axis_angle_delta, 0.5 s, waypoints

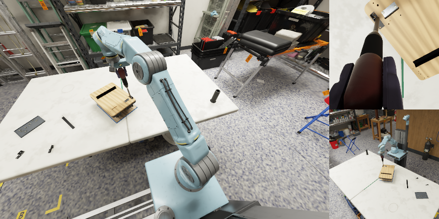R 640 220 282, -9 -2 -100, -8 100 -2, 34. Base. Camera 11 159 673, 59 -21 -78, -34 -94 0

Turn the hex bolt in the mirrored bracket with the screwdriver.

position: 0.0 0.3 0.0; rotation: 0.25 0.12 -0.96 5.2; gripper: 2.5
base: 0.0 0.0 0.0
